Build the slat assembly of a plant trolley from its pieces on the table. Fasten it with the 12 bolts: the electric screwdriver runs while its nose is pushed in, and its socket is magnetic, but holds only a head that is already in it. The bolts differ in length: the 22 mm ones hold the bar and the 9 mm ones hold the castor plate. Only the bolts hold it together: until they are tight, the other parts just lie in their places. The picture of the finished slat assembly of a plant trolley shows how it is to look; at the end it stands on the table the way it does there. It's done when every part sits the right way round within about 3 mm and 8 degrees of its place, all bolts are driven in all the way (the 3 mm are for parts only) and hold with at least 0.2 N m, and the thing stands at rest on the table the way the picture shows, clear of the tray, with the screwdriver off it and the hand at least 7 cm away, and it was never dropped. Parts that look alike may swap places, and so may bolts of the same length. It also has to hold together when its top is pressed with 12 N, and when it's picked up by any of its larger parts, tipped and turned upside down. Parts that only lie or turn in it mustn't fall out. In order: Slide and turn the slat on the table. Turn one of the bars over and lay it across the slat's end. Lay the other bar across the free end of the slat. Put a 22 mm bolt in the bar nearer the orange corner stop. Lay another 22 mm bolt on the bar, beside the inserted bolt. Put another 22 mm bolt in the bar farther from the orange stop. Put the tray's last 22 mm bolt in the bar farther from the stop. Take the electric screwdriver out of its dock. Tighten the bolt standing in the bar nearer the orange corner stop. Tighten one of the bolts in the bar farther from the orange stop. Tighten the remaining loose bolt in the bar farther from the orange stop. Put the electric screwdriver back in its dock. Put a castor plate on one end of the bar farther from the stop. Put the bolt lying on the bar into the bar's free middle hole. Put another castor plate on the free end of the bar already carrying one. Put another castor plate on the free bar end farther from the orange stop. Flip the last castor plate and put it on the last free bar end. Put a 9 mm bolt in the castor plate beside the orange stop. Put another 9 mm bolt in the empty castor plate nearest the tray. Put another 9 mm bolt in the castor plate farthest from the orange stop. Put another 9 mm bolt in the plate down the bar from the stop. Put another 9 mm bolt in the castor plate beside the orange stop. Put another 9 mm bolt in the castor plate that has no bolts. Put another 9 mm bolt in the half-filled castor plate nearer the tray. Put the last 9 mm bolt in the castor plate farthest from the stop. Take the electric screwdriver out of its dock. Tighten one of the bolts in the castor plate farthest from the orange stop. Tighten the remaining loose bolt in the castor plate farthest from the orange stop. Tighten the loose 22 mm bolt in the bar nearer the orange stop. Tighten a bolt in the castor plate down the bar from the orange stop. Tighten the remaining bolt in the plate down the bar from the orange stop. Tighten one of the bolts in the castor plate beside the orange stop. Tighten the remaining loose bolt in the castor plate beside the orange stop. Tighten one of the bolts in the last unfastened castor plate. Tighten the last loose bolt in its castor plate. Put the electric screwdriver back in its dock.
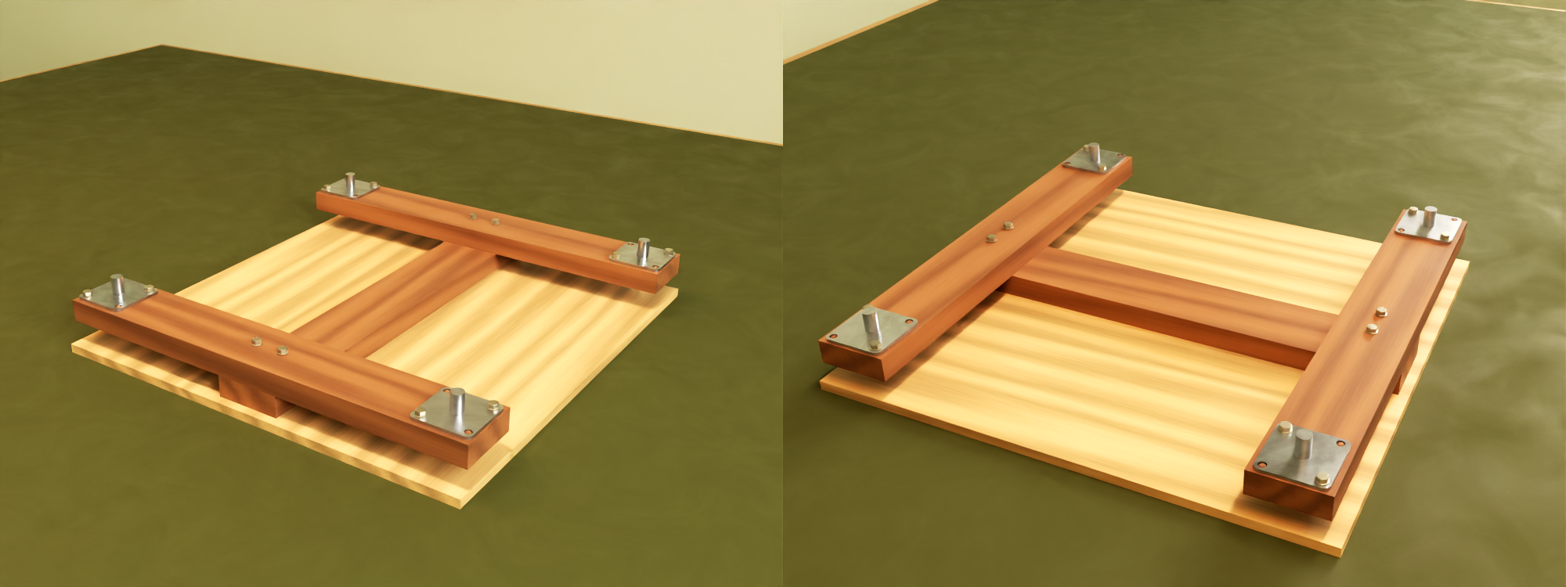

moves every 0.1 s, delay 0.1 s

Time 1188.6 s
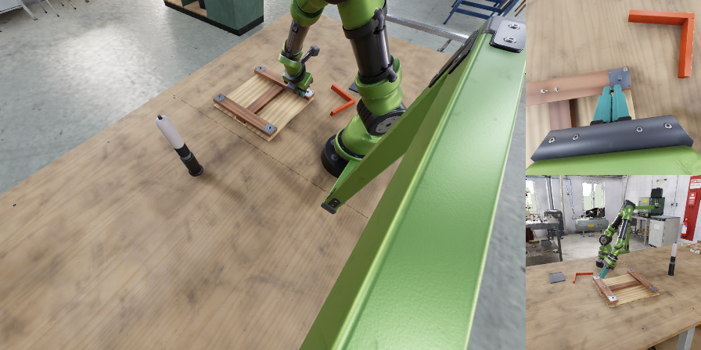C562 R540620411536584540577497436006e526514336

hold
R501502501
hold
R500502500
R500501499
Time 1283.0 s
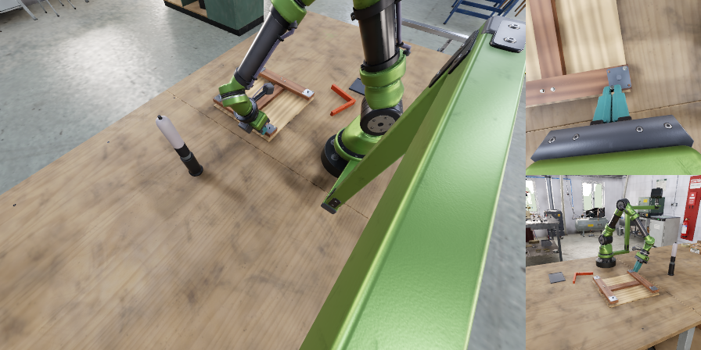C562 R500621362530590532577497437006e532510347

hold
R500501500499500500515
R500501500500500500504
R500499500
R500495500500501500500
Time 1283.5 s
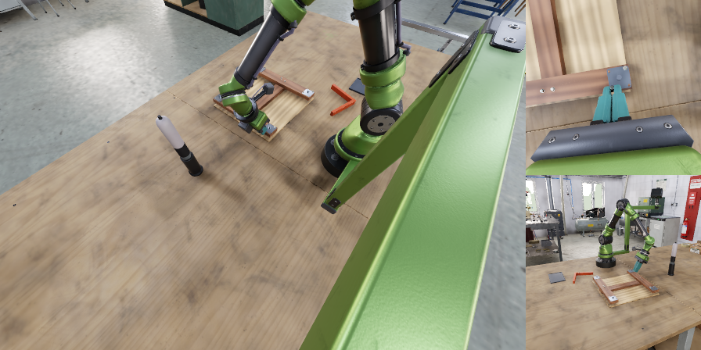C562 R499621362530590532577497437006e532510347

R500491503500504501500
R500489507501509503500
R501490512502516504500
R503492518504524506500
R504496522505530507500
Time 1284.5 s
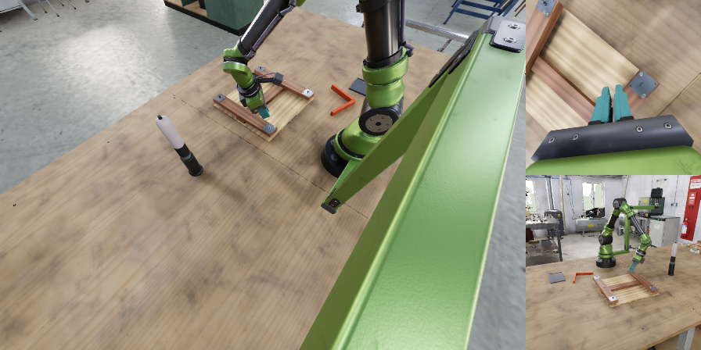C562 R503616378535592518510516402010e536509352

R510500526507536505500
R511500525507536504500
R512500525507536503500
R513500526507536503500e503503513
R514501525507536503500
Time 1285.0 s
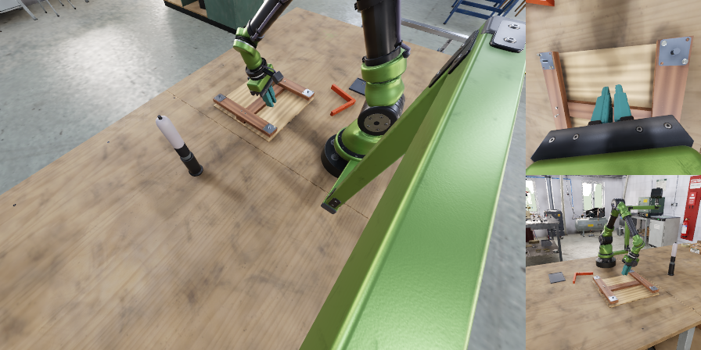C562 R509616392535593506444526421010e537510357

R516502524507536502500
R517502523507536501500
R519501523507537501500
R520501523507537500500
R521501522506536500500
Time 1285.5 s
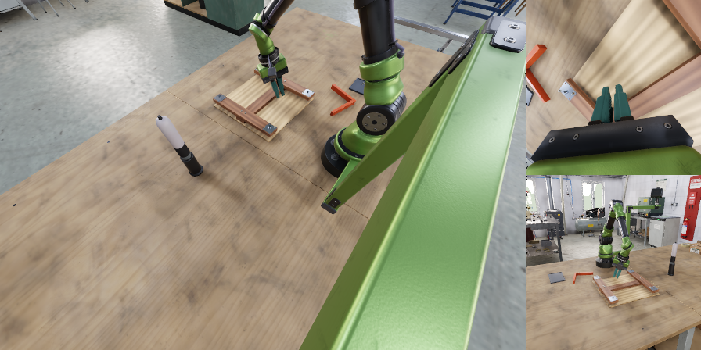C562 R518617406532595495407530480010e538512363

R522501521506536499500
R523500521506537499500
R519501516505530499500
R509501508502515499500
hold
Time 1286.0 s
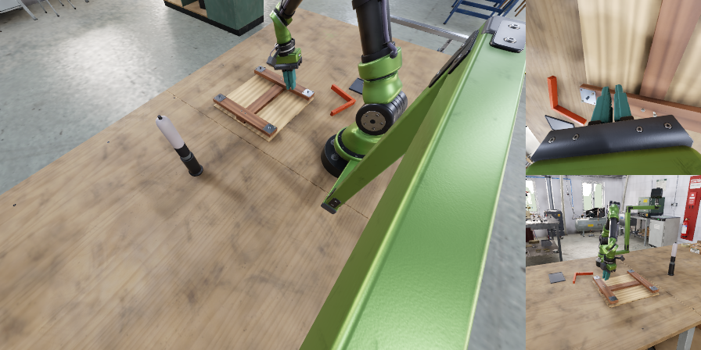C562 R530618417526595485416530545010e539514369

hold
hold
hold
R503500502501503500500
R512500510502517499500
R522501517504531498500
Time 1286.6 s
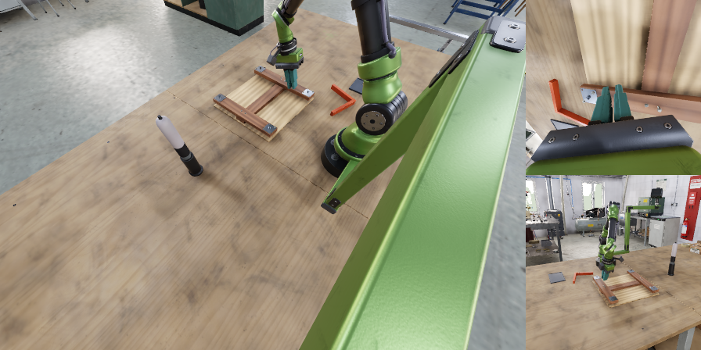C562 R531618418526595484420530552010e539515370

R526502519505536498500
R526501519504537497500
R527500517503537497500
R528500516504537496500
R530501515503537496500
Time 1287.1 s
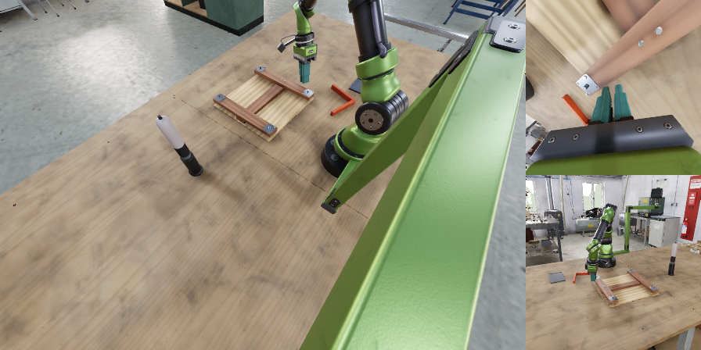C562 R546618428517596477474527593010e540518377

R530502514502537496500
R531501513502537495500
R531500512502537495500
R532500511501537495500
R533501509500537495500
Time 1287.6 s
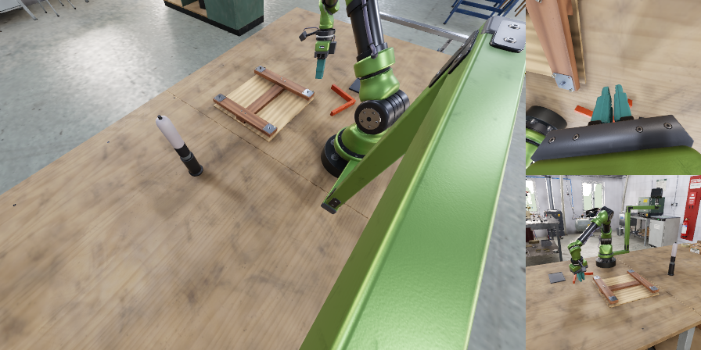C562 R562619435507596472544523587010e543523385

R533502508500536495500
R534502507500536495500
R535501505499537495500
R536501504498537495500
R536502502498536494500
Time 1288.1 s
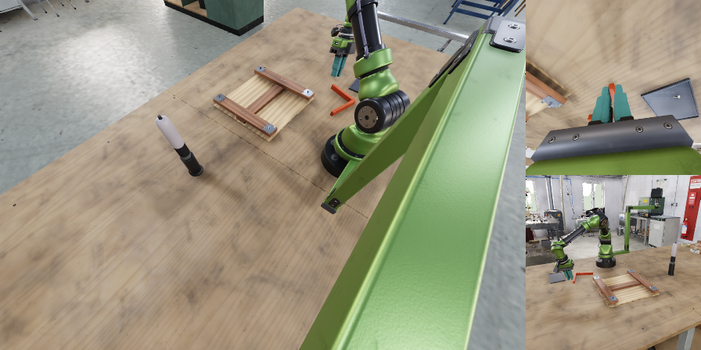C562 R581619439495595470592517536010e549530394

R536502501498536494500
R536501500497537495500
R535501498496537495500
R534502497496535496500
R532502498496533496500
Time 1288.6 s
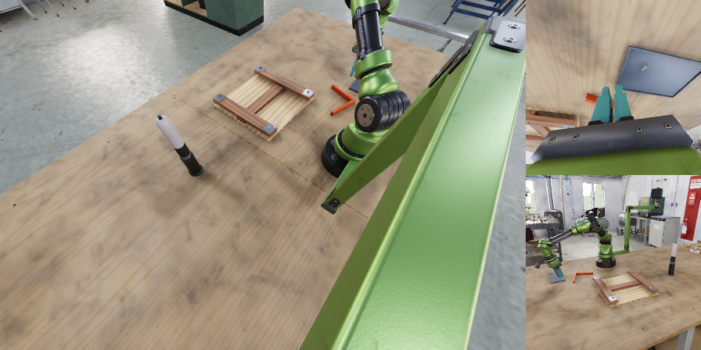C562 R601620438484595472594507467010e558538402

R527503497496527497500
R521504498497520498500
R513505499498513498500
R507505499499507499500
hold
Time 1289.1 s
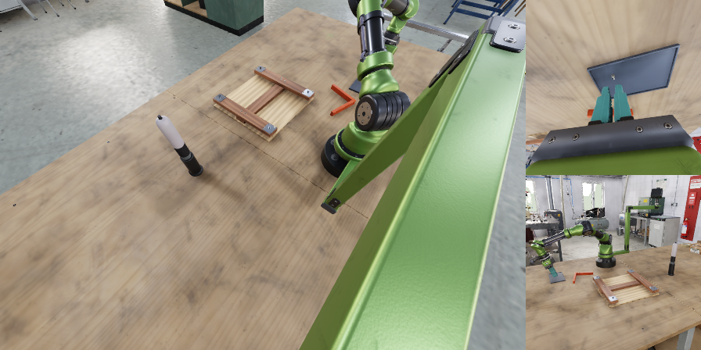C562 R612622437477594474574500433010e567544407

hold
hold
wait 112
R500501500
R500505500
R500510500500501500500
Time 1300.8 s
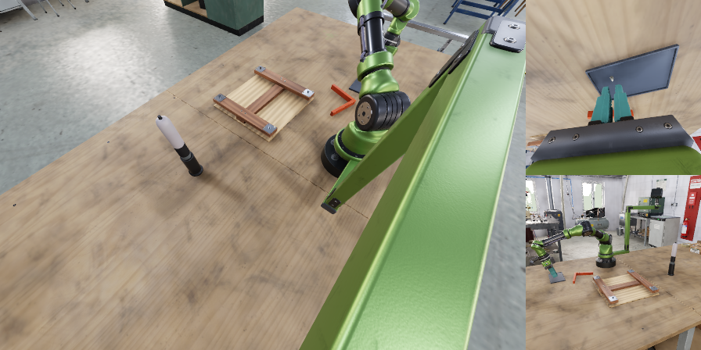C562 R613623437477594475573500432010e567545407

R501512500
R502512501
R502508501
R501505500
hold
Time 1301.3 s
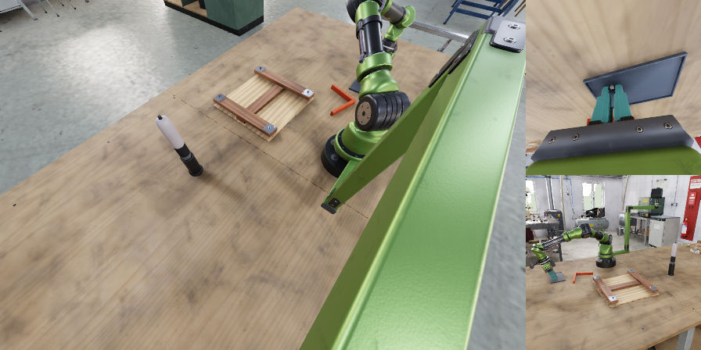C562 R613628438477594475573500431010e568548409

hold
R500501500500500501490
hold
hold
hold
hold
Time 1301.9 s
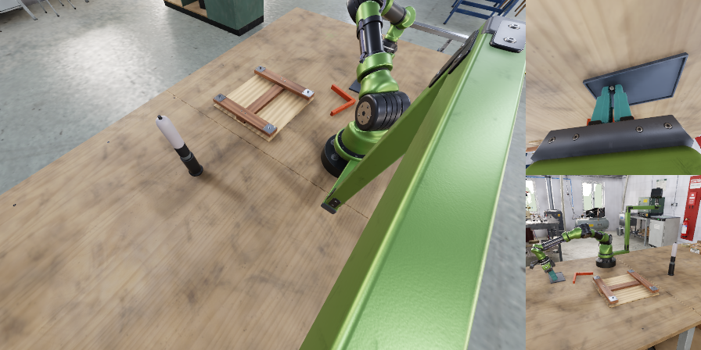C562 R613628437476594475573500431006e569548409

hold
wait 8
R499499500501499500500
R499497500501497500500
R500495500502492499500
R501494500503486499500
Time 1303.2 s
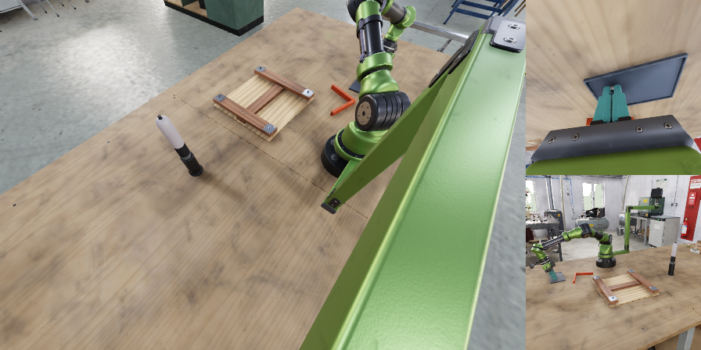C562 R613628437476594475574501433006e568547408

R502495499503479498500
R503496499504473498500
R503498500504469498500
R503499500502467498500
R502500500501465498500
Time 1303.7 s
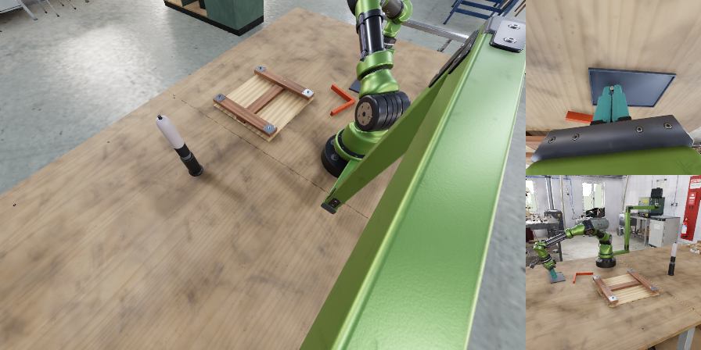C562 R615625437490596474595502469006e565542406

R503500500500465498500
R503500501499466498500
R503500501497467498500
R502501500496470498500
R502503499496476499500
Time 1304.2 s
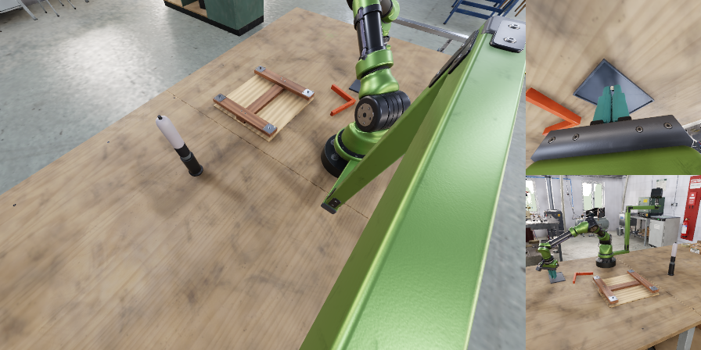C562 R616625438511596473594499534006e560538403

R502504499497483499500
R501505500498489499500
R500505500499495500500
R500504500
R500502500500500500500
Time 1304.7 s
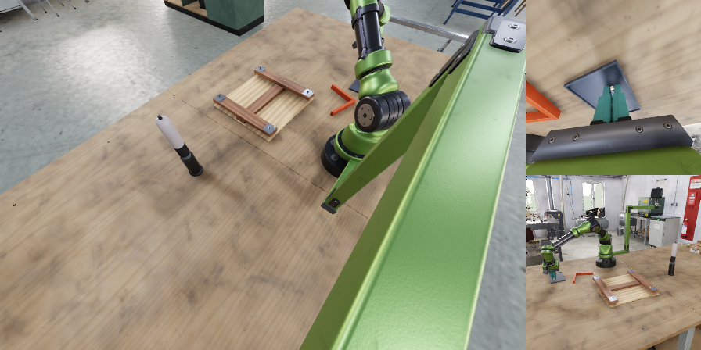C562 R617628437520594473580500560006e558538403

hold
hold
R500500500
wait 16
R500500500500500500514
R500500500500500500504
hold
R500497500
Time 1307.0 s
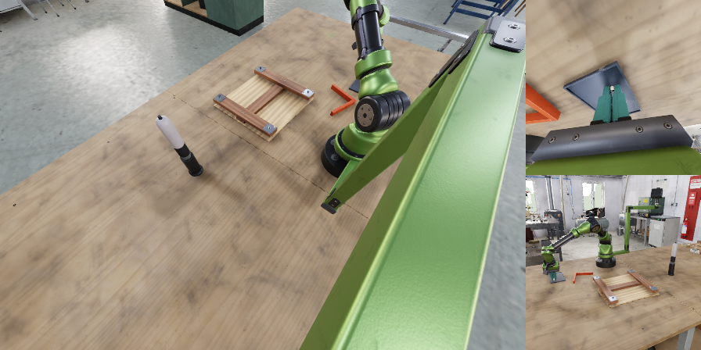C562 R617628437520594473580500560006e558538403

R500493500
R501488500497500498500
R501484500493500495500
R500482501489500492500
R499480501486500489500
